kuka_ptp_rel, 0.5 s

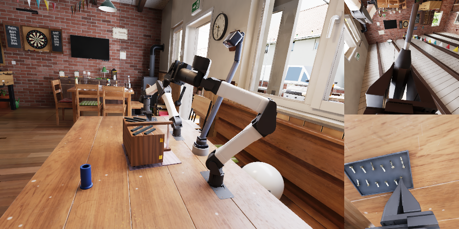R joints -64 36 81 63 90 -61, 199 -676 16, 0 0 -100, 6 100 0, 0. L joints 37 -39 113 5 59 -8, 249 55 439, 36 -92 17, 89 39 24, 34. Camera 474 923 483, -28 -93 -24, -96 27 7

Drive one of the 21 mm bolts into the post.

R: GRIP(15.0)
L: GRIP(24.2)
